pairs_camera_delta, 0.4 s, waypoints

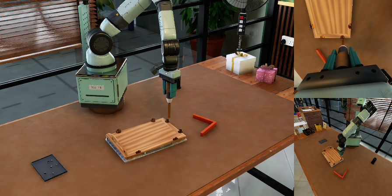R 106 -24 1605, 1 89 45, -65 -33 68, 37. Camera 875, -2 -89 -45

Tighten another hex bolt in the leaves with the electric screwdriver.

position x=-11 y=-6 z=-1 rotation rx=+0.2 ry=+0.1 rz=-0.2 grip=-37
